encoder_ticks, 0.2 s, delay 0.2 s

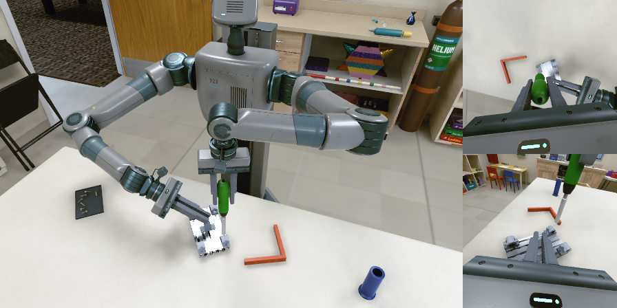R joints 71 36 -89 107 -65 33 -51, 525 69 75, -11 88 -47, 99 12 0, 10. L joints 105 35 -90 107 -75 95 -83, 564 150 233, 0 -1 -100, 43 -90 1, 36. Torso joints 602. Base. Camera 1135 379 889, -73 -27 -63, -35 94 1
2851,2460,1040,3269,1313,2424,1469,10,3248,2448,1026,3260,1191,3123,1109,36,602,0,0,2048

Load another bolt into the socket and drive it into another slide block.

2833,2453,1038,3256,1307,2420,1454,10,3225,2464,1015,3269,1164,3109,1097,26,602,0,0,2048
